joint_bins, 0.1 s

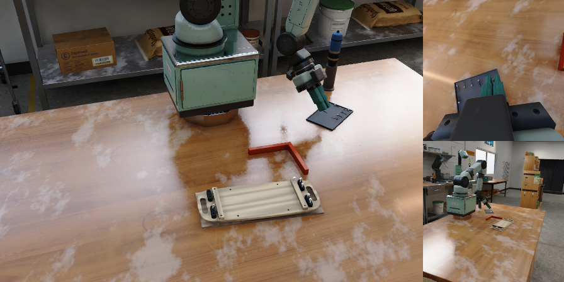R joints -79 55 1 138 43 -51 18, 180 321 828, 58 31 -75, 41 -91 -6, 6. Camera 1178 -361 1541, -77 24 -59, 30 95 0

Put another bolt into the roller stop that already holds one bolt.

143 119 127 129 118 143 130 11
